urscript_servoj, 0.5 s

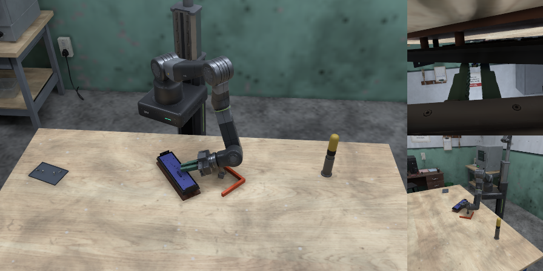R joints -64 74 78 -50 90 -22, 442 302 58, 43 -85 -29, 89 46 -1, 13. Torso joints 459. Base. Camera 1584 1017 1344, -68 -37 -64, -46 89 -2
servoj([-1.1204, 1.2939, 1.3678, -0.8704, 1.5708, -0.3847])
rq_move(224)
set_torso([0.459])
set_base([0.000, 0.000, 0.0000])

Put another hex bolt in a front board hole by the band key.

servoj([-1.1048, 1.2317, 1.3958, -0.8589, 1.5831, -0.3985])
